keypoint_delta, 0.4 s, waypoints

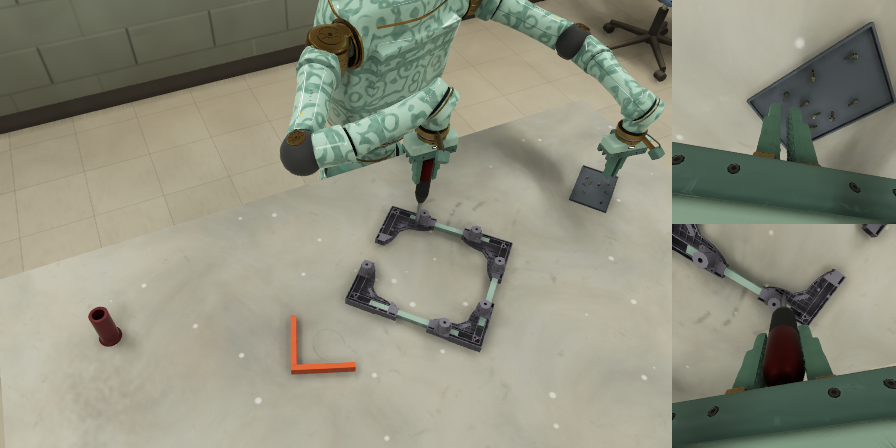R 203 906 944, -1 100 2, -93 0 -36, 32. L 728 1046 1102, 0 100 0, -97 0 -26, 8. Base. Camera 1086, 0 75 66, 100 0 0

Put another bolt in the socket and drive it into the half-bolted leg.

R499505500471500488529500511 L500517500495500502505500500 B500500500
